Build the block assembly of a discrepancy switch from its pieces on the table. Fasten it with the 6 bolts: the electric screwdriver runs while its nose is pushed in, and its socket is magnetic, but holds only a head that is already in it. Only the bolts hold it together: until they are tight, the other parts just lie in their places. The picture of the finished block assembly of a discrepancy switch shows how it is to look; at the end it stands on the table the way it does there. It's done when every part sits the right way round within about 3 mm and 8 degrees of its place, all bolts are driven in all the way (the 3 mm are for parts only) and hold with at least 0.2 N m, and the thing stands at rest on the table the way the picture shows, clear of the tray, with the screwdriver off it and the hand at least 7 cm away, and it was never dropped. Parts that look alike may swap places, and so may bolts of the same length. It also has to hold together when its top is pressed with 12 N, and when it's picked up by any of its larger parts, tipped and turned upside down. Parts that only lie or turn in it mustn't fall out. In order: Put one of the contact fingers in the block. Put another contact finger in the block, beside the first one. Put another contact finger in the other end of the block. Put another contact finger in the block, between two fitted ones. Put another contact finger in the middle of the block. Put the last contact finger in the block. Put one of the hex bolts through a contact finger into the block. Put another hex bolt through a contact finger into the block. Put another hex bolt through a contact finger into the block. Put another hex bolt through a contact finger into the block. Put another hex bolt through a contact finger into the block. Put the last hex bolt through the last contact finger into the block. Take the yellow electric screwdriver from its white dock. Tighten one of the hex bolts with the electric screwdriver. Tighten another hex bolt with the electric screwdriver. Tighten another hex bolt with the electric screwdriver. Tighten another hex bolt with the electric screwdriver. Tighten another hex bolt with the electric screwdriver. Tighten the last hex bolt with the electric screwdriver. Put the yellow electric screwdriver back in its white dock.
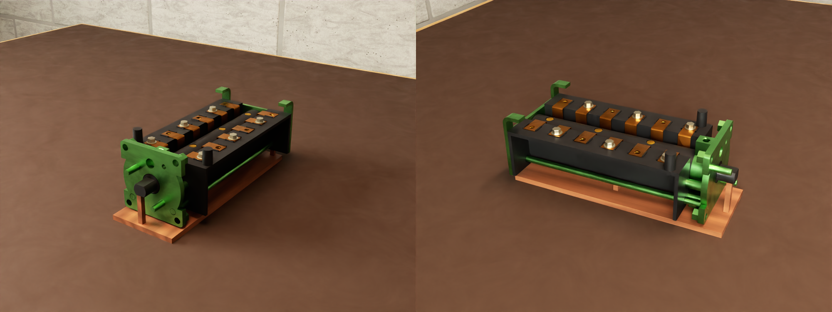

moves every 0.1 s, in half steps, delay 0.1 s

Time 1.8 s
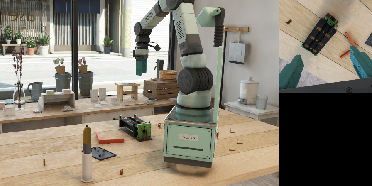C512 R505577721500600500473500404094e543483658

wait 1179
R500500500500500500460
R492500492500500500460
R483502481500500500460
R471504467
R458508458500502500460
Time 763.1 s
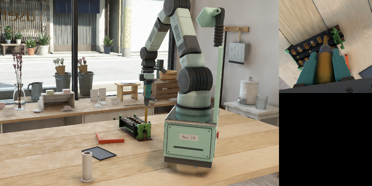C512 R513608722500600500519500402030e542490674

hold
hold
hold
hold
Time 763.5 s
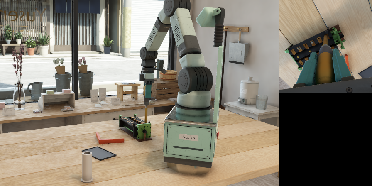C512 R513608722500600500519500402030e542490674

hold
R502500500
R504500498
hold
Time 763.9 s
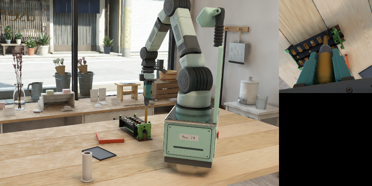C512 R514608722499600500519500402030e542490674

R504500498
R508500496
R508500496
R506500498
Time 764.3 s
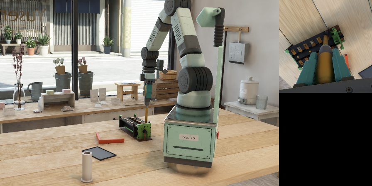C512 R514608722499600501519501402030e543490673

R502502502
R498500504
R496498502
R496498500
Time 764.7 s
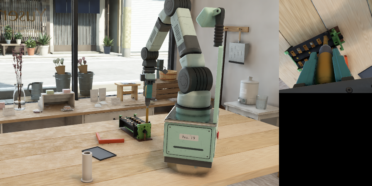C512 R515608722500600500519500402030e543490674

R496498498
R500500496
R502500496
R502500500
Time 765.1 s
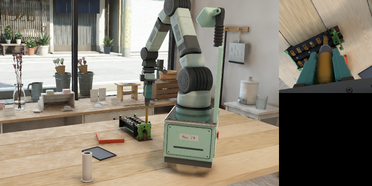C512 R514609721500600500519500402030e543490673

hold
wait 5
R500502502
R500504502
R500506500
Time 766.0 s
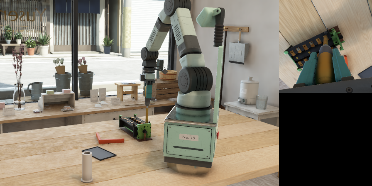C512 R514609722500600500519500402030e543490674

R500506500
hold
R500506500
hold
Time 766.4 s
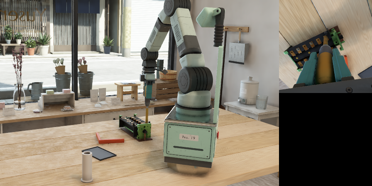C512 R514609722500600500519500402030e542490674

R500506500
R500506500
hold
R500506500
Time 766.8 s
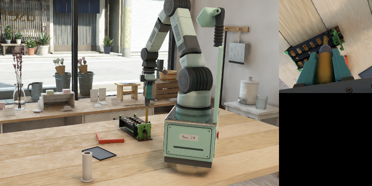C512 R514609722500600500519500402030e542490674

R500508500
hold
hold
hold
